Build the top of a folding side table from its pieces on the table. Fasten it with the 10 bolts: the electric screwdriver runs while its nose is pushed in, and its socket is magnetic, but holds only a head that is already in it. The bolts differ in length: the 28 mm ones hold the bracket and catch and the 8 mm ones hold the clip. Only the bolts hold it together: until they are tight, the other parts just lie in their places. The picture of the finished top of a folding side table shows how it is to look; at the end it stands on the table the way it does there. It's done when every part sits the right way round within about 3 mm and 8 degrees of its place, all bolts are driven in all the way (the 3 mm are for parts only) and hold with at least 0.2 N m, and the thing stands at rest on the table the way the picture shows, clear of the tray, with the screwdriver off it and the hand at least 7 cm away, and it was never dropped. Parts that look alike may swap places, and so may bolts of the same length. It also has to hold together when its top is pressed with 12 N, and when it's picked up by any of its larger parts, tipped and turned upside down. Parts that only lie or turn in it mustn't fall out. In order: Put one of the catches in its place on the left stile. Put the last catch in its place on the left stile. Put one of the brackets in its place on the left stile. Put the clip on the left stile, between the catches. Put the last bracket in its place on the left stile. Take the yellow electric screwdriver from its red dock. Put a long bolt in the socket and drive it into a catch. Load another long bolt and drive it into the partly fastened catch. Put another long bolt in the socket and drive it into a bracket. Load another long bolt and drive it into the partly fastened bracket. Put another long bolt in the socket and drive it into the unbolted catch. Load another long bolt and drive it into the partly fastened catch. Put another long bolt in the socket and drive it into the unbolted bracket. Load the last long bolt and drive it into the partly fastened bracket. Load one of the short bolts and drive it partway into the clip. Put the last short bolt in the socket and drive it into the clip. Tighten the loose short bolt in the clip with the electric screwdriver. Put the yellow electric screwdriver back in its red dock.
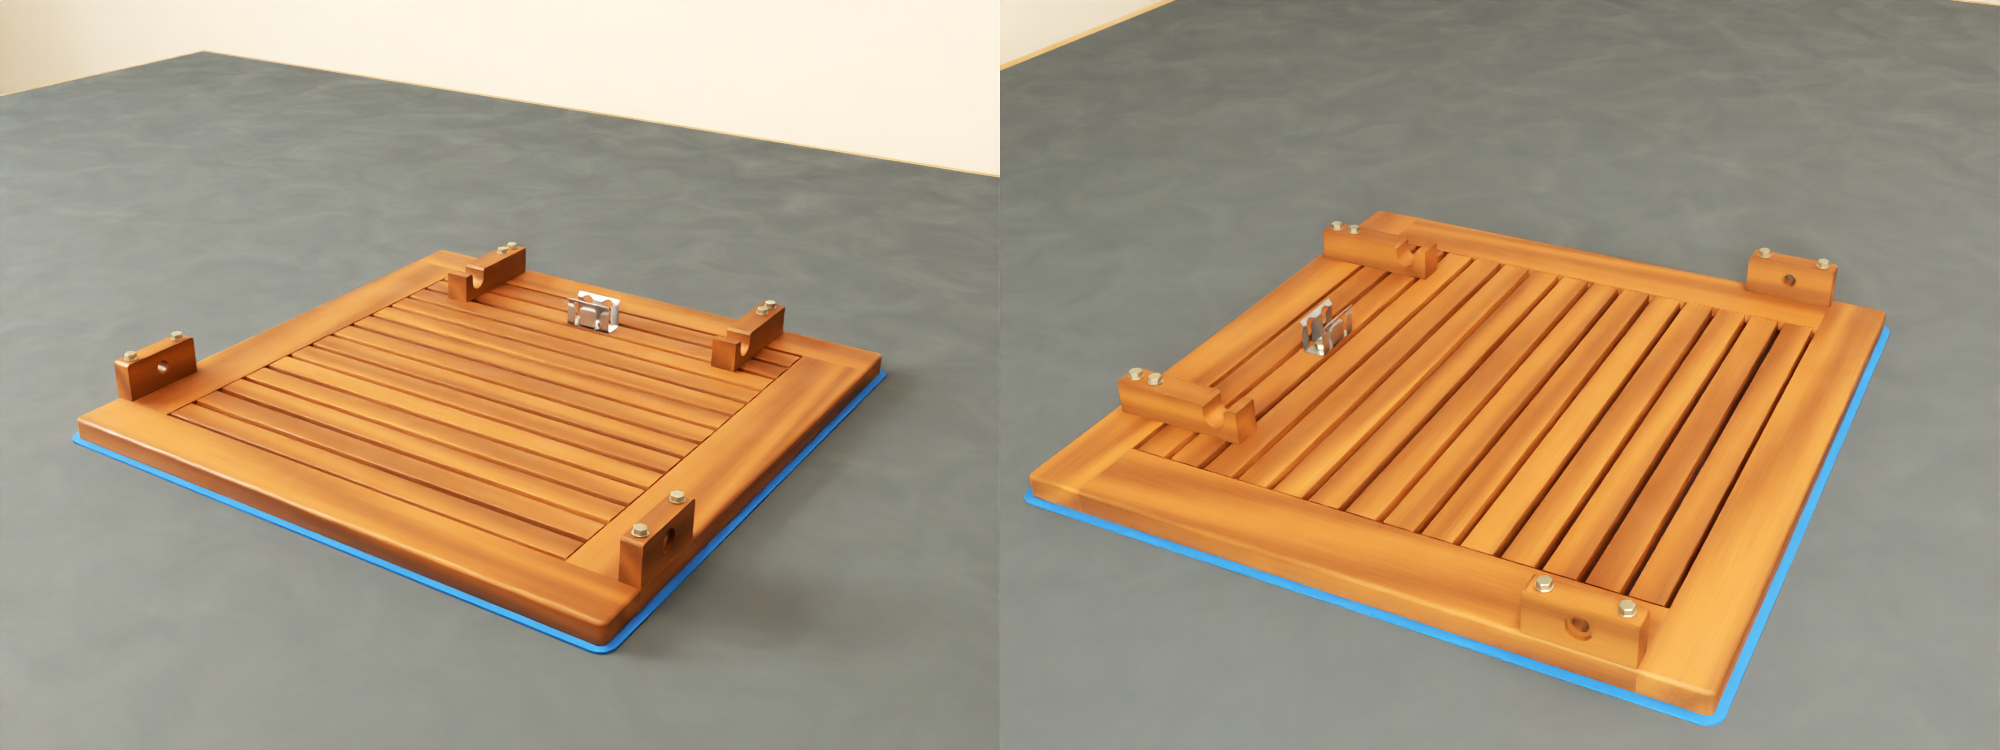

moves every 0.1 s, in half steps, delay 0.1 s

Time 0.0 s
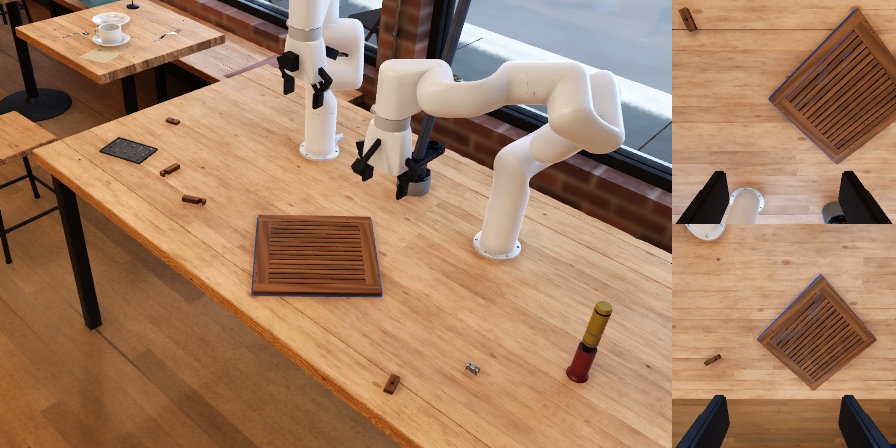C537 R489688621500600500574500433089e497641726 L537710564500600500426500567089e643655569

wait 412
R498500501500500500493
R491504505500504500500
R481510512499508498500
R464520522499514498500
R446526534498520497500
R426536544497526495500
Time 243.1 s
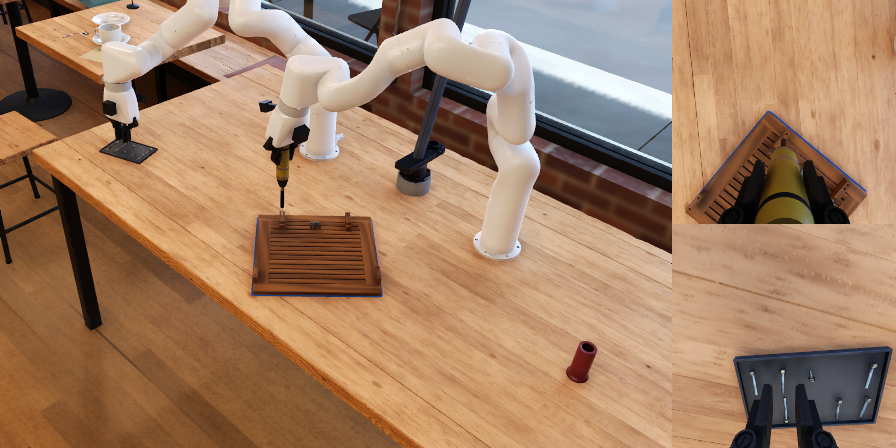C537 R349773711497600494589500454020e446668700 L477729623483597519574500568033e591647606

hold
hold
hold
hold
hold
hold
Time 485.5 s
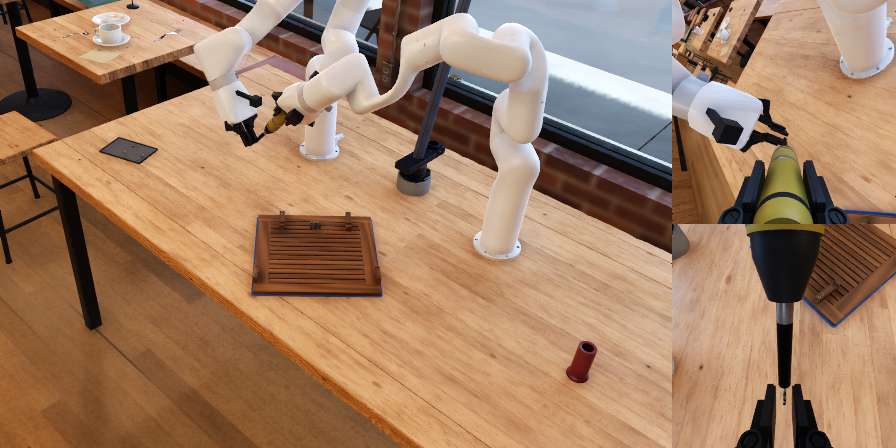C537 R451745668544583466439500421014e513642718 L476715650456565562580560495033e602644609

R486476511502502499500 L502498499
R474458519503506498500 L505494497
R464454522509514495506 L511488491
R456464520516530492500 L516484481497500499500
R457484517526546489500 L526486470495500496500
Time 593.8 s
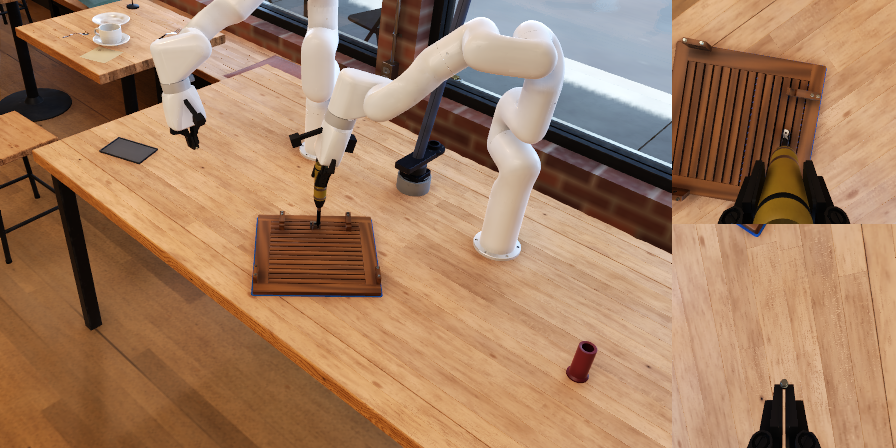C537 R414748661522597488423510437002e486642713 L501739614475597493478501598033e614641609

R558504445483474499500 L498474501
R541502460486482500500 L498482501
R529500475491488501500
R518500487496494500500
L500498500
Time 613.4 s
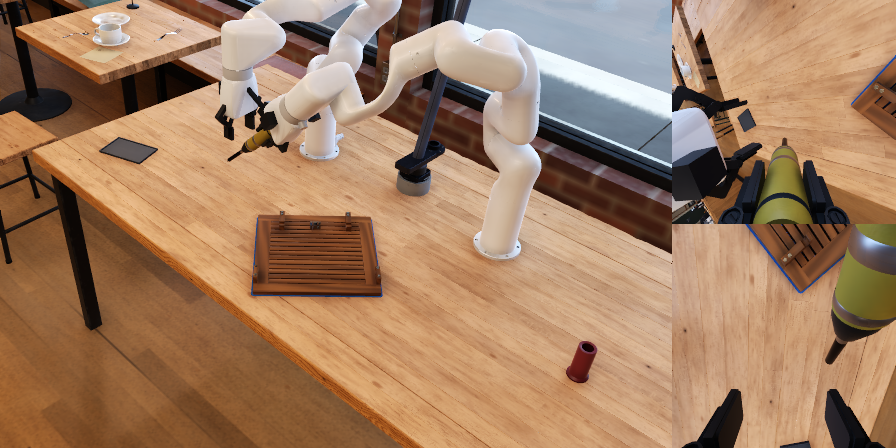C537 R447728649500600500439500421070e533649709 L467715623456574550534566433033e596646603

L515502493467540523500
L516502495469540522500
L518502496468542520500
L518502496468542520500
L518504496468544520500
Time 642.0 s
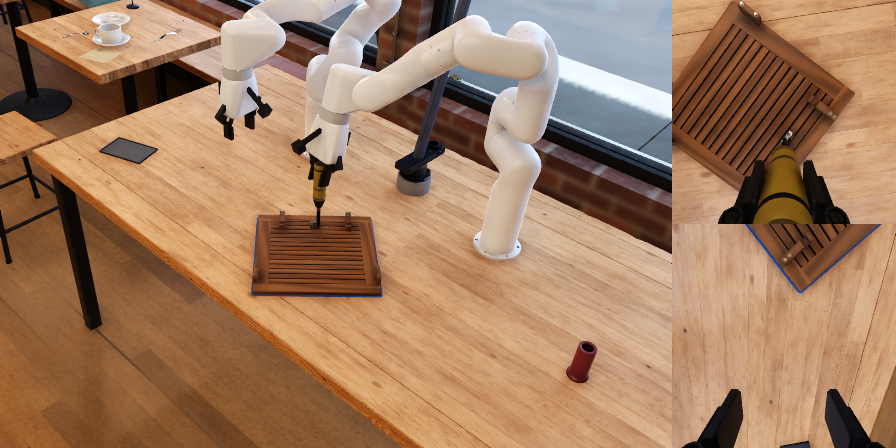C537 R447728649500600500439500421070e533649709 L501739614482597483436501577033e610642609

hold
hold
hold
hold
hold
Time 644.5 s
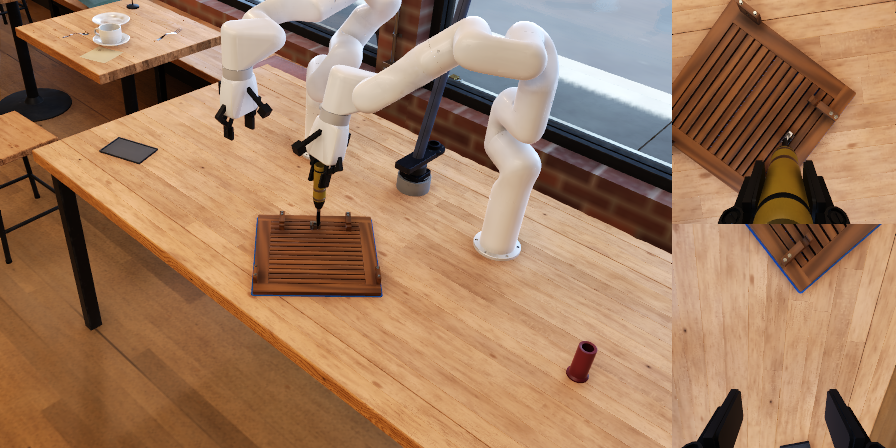C537 R447728649500600500439500421070e533649709 L501740614482597483436502577033e609642609

hold
hold
hold
L503510501
hold
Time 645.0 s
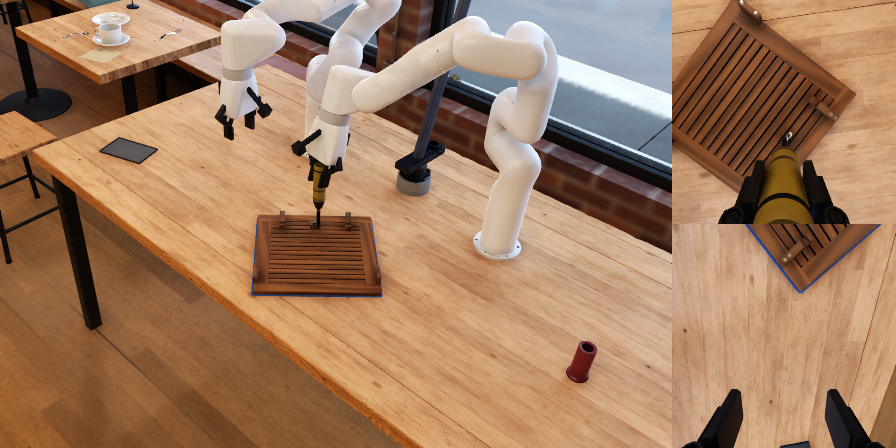C537 R447728649500600500439500421070e533649709 L501740614482597483435501576032e609642609

hold
hold
hold
hold
hold
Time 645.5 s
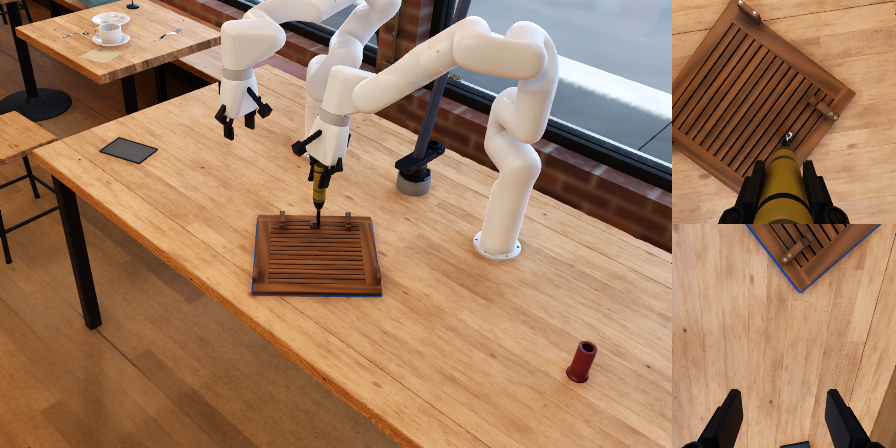C537 R447728649500600500439500421070e533649709 L501740614482597483436501577032e609642609

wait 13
L503506501
L500498500
L500490500
L500490500
L500484500
L498476501
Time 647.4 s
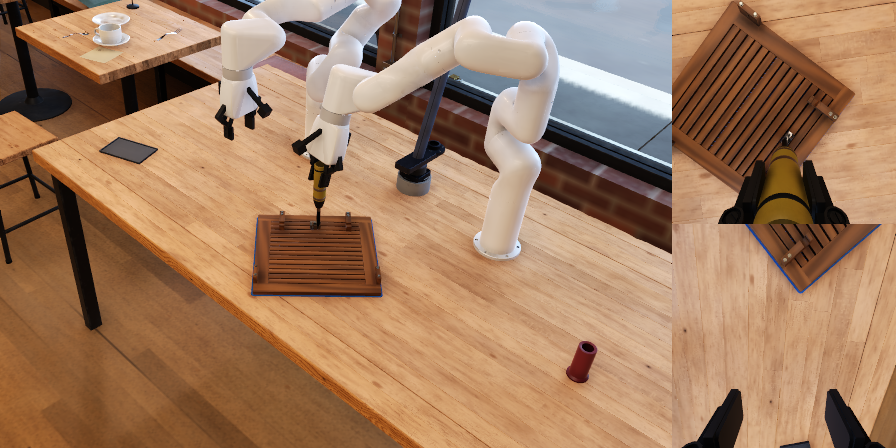C537 R447728649500600500439500421070e533649709 L501739614482597483436501577032e610642609

L498476501
L500480500
L500482500
hold
hold
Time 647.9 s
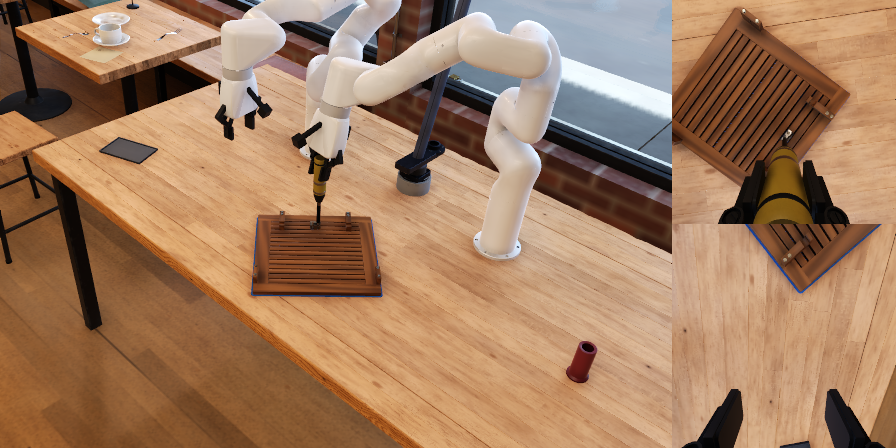C537 R447728649500600500439500421070e533649709 L501734614482597483436501577032e612641610

hold
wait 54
L501488502
L503476501
L507462493501492502500
L517460482504480502500
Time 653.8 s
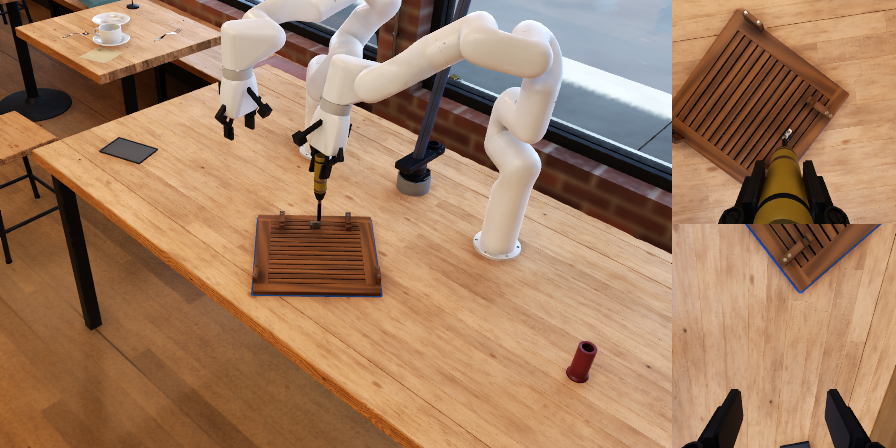C537 R447728649500600500439500421070e533649709 L501732614482597483436501577032e613641610

L528468466509464506500
L541480456511450507500e548498501
L549488446514440510500
L550486443515434512500
L551486442514434510500
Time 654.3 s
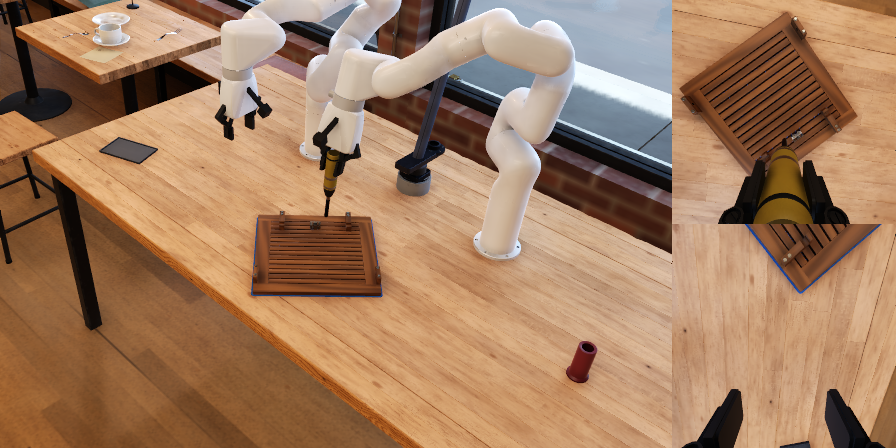C537 R447728649500600500439500421070e533649709 L509725605482597485414492550032e624641611

L558488441515434509500
L558486445514434510500
L557486444514432510500
L557486444515432509500
L556486439515432509500
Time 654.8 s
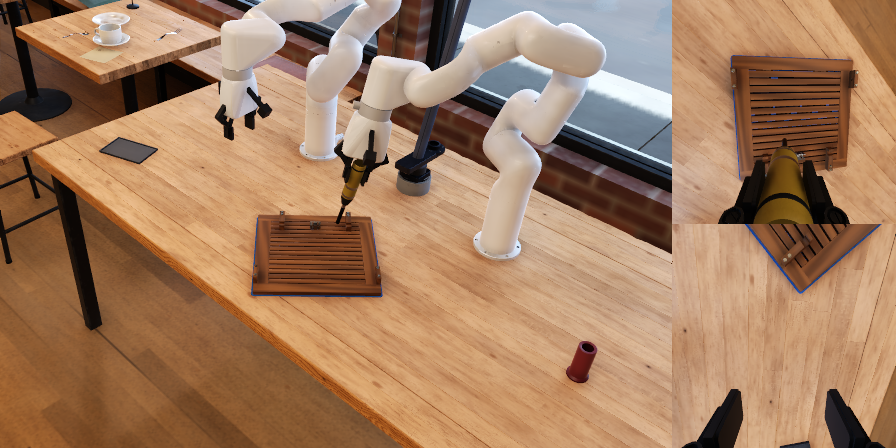C537 R447728649500600500439500421070e533649709 L524722590481597486403479490032e639643616

L558486441515432509500
L555486445515434509500
L559486443515430509500
L555488445515432509500
L553486446515434509500
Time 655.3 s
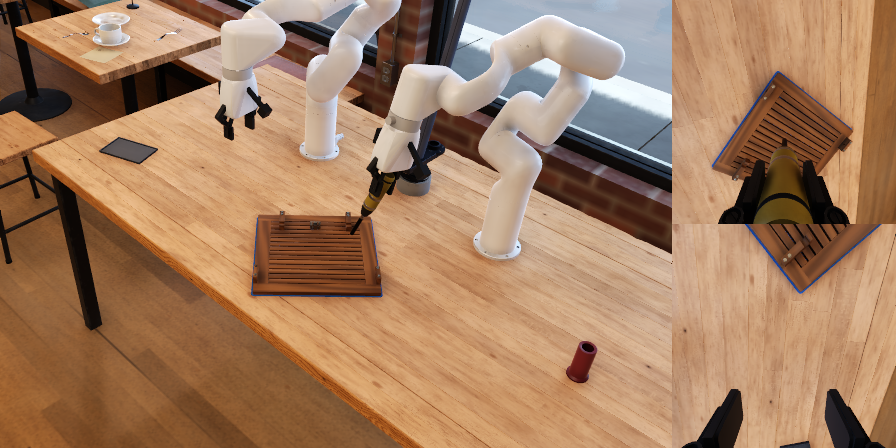C537 R447728649500600500439500421070e533649709 L539719575480597488430477433032e649647623

L556486446517434508500
L556484446514434508500
L560486444514432508500
L561490446517432508500
L563490447517432508500
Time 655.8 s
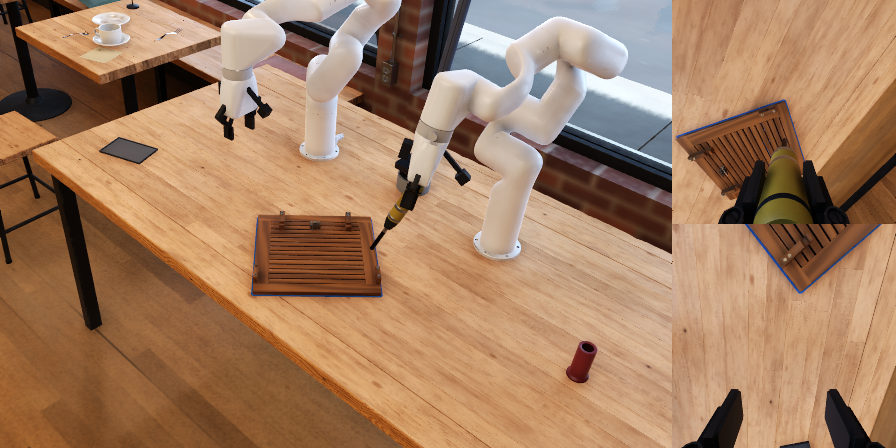C537 R447728649500600500439500421070e533649709 L553716561480597489483485403032e651651632

L560490449516434507500
L558486450514432508500e473502528
L559488452516432507500
L561488450516432507500
L561492450517432508500
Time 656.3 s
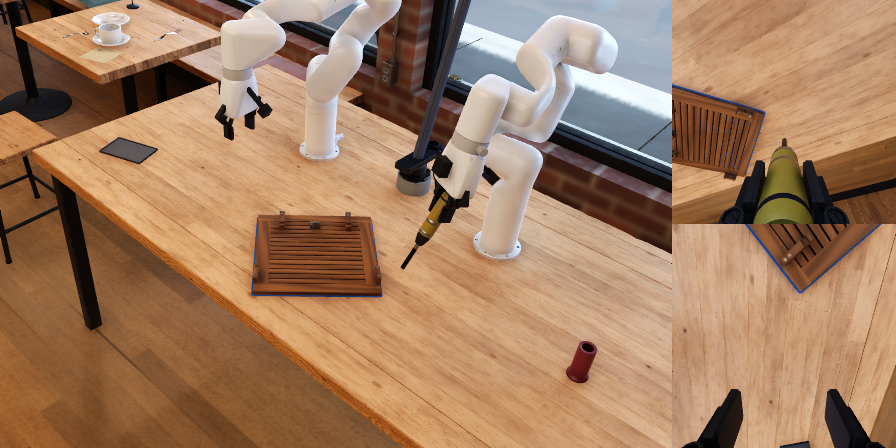C537 R447728649500600500439500421070e533649709 L569714547479597491543501410032e646652639

L562494452517432508500
L564492451516434507500
L567492452515434505500
L567492452518432506500
L565490453516434507500
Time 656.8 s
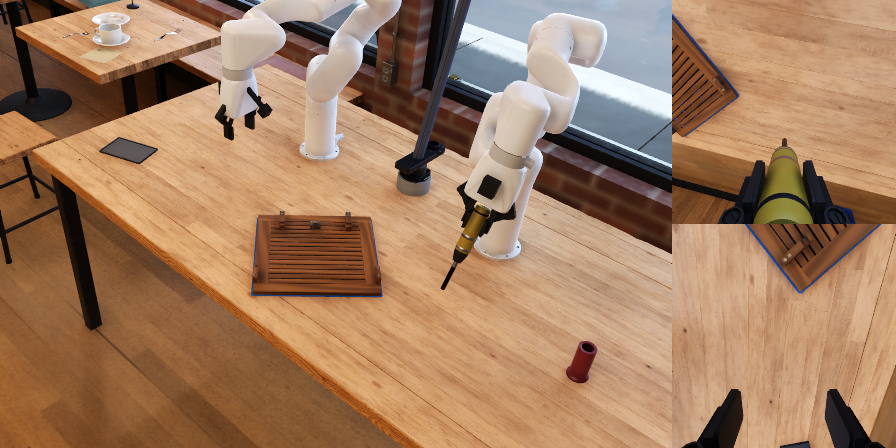C537 R447728649500600500439500421070e533649709 L586712535478597493587516453032e637650639

L568494453518432506500
L565496457517434504500
L566496459517432504500
L569494460518432506500
L569494460518434506500
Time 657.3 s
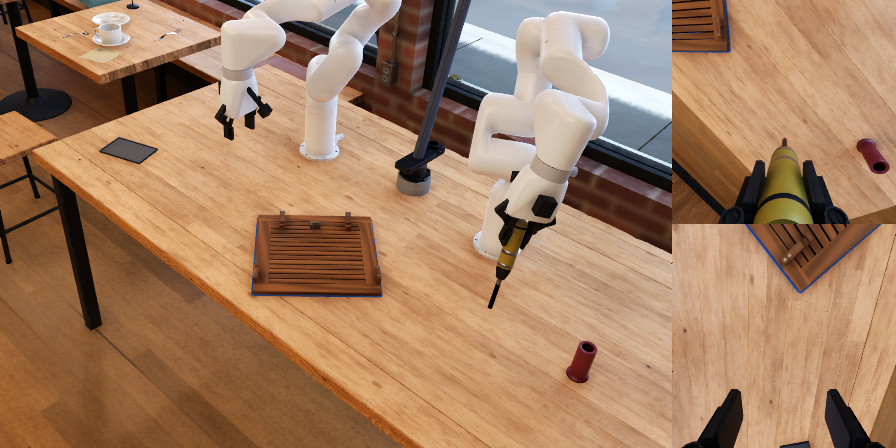C537 R447728649500600500439500421070e533649709 L603711523477597494596524515032e629646633

L572498458517432504500
L568496458517432504500
L570494457517432504500
L571492456517434504500
L571492456517434504500
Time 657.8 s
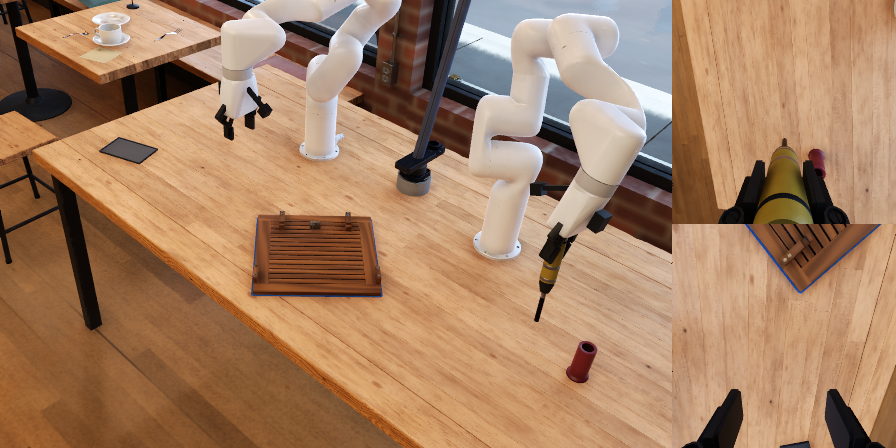C537 R447728649500600500439500421070e533649709 L621710512476597495568520570032e625642621

L568494458518434503500
L570494457518434503500
L560494463515442502500
L555498468513448502500
L544510475511458503500
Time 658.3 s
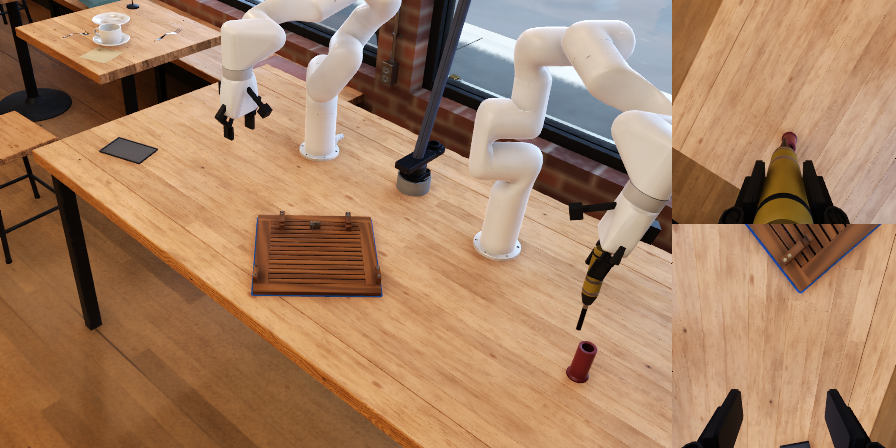C537 R447728649500600500439500421070e533649710 L639709501475597497517508598032e625641606

L527526483508472502500
L511534491504486500500
L508532497
L503518501
L501504502
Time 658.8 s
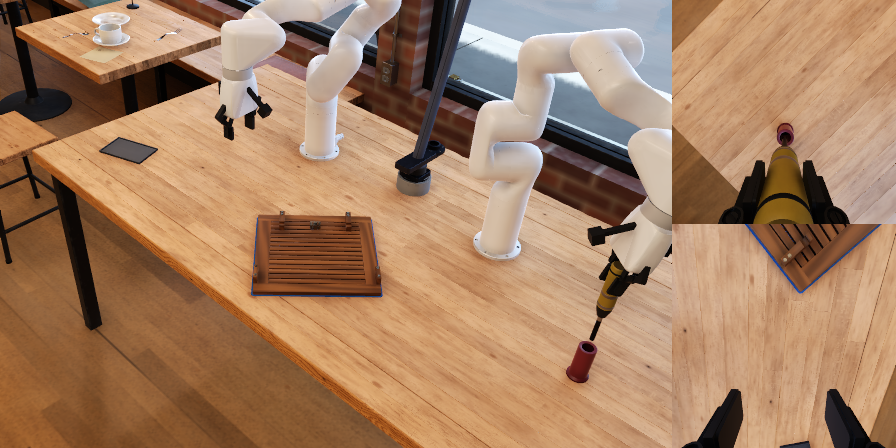C537 R447728649500600500439500421070e533649709 L646715497475597498494501600032e626641599

hold
hold
hold
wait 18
L500506500
L500516500
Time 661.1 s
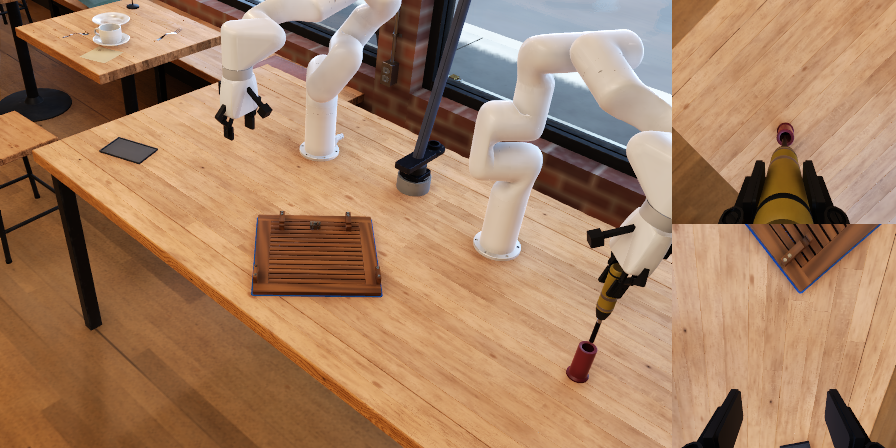C537 R447728649500600500439500421070e533649709 L646716498475597497494501600032e626641599

L501532502501500502500
L504546502
L503560505
L499562503
L498558501
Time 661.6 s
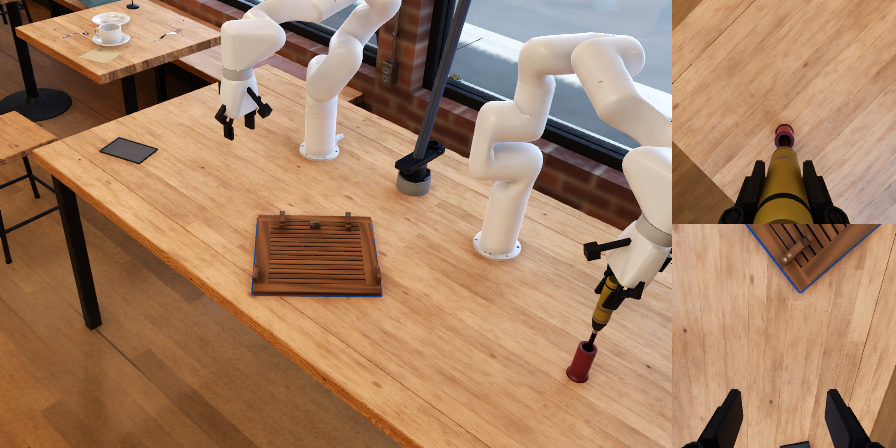C537 R447728649500600500439500421070e533649709 L646726498475597498494501600032e626641597

L497552499
L500542500
L498530501
L501516497
L500516500
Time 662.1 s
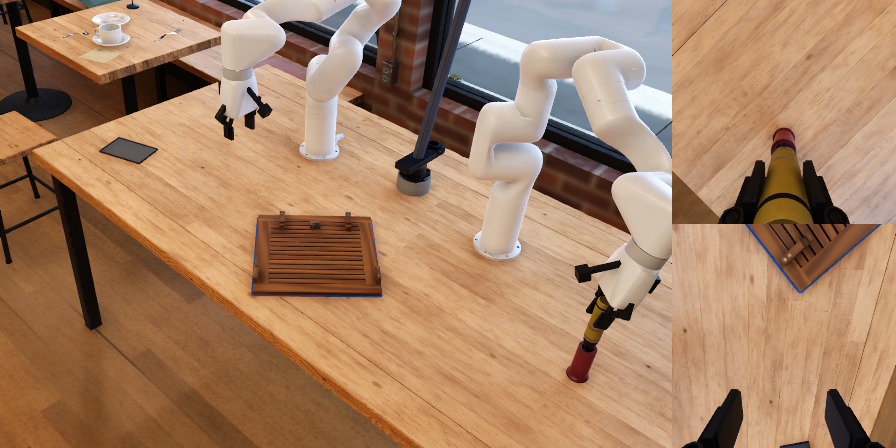C537 R447728649500600500439500421070e533649709 L646738498475597497494501600032e627642594

L500510500
hold
hold
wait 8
L500500500500500500525
hold
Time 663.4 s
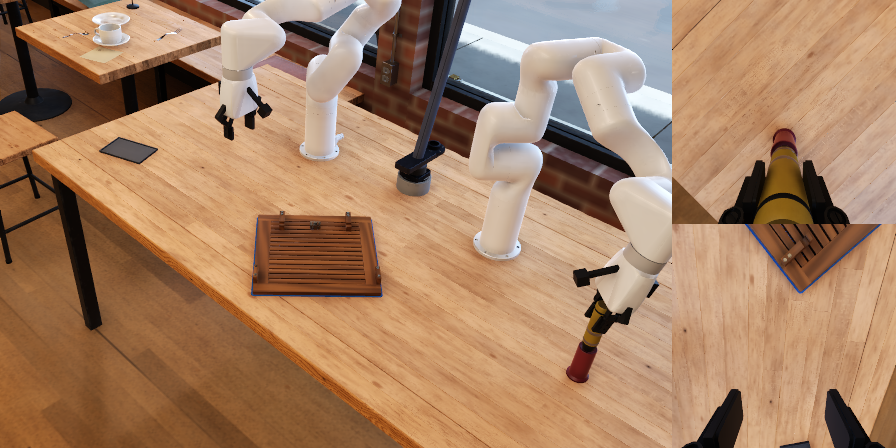C537 R447728649500600500439500421070e533649709 L646741498475597497494501600032e627642593

hold
hold
hold
hold
hold
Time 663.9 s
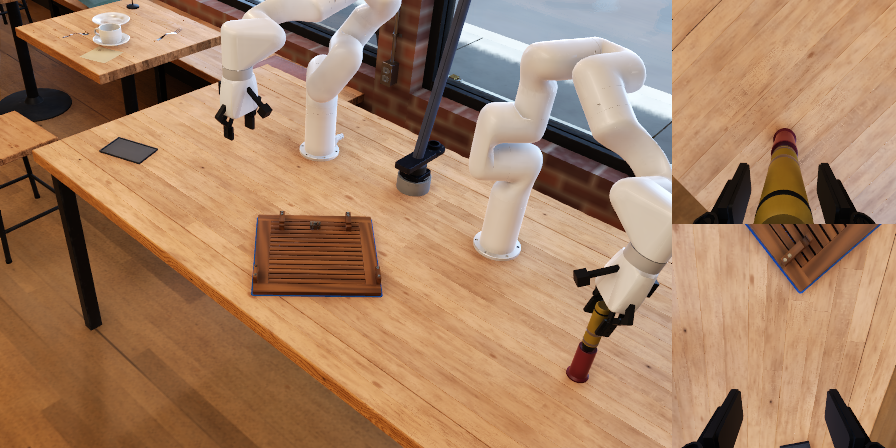C537 R447728649500600500439500421070e533649709 L646740498475597497494501600058e627642593

hold
hold
L500492500
L499478498
L501450497
L500428500
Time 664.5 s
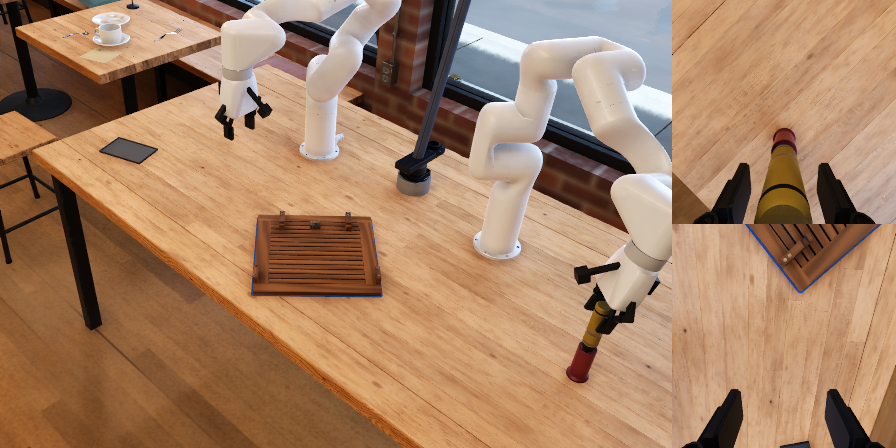C537 R447728649500600500439500421070e533649709 L646737498475597497494501600058e627642593

L502416499
L501414497
L502432499
L503450501
L501476502
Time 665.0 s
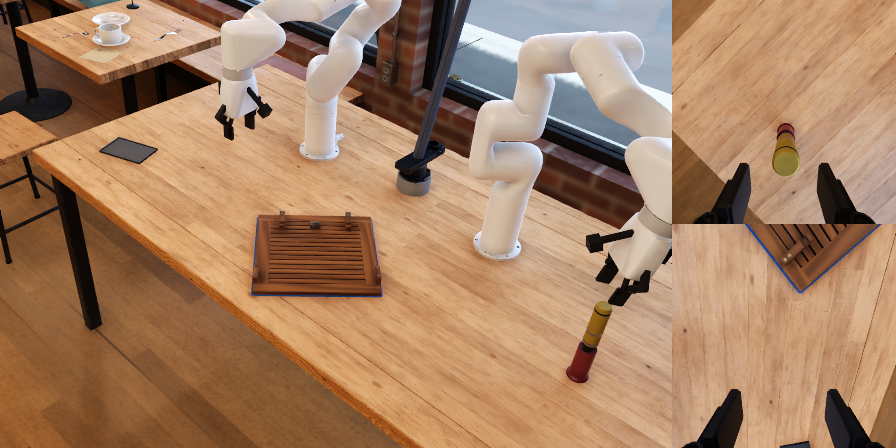C537 R447728649500600500439500421070e533649709 L646718498475597497494502600058e626641599

hold
hold
hold
hold
hold
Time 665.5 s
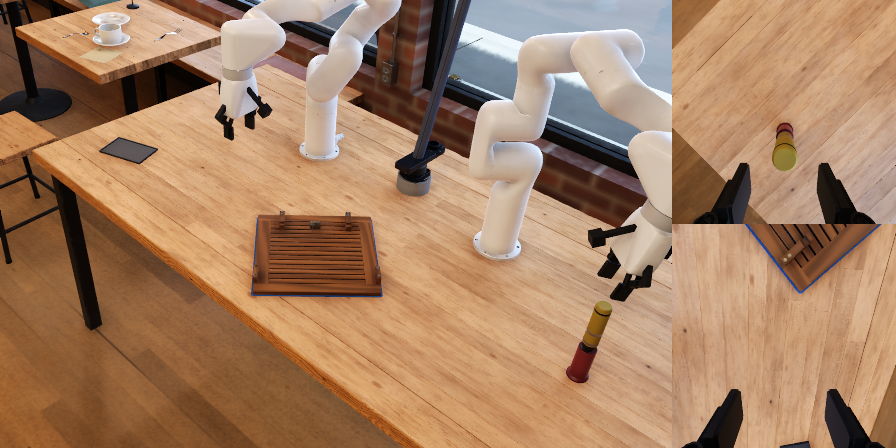C537 R447728649500600500439500421070e533649709 L646716498475597497494501600058e626641599

hold
hold
hold
hold
hold
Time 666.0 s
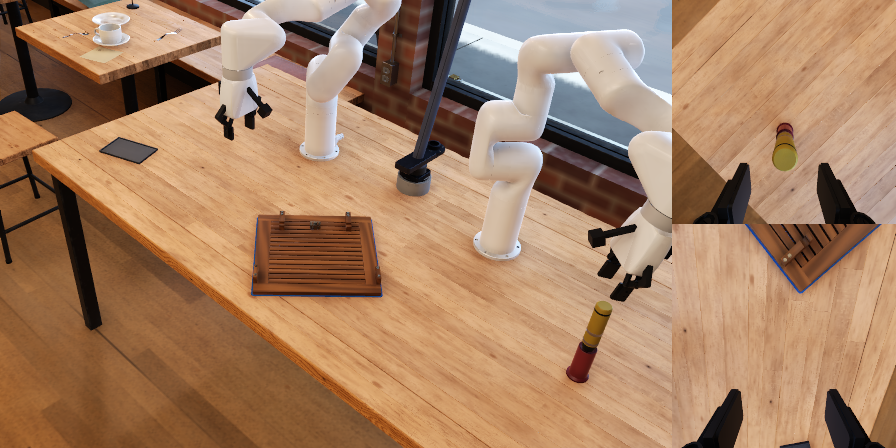C537 R447728649500600500439500421070e533649709 L646716498475597497494501600058e626641599

done
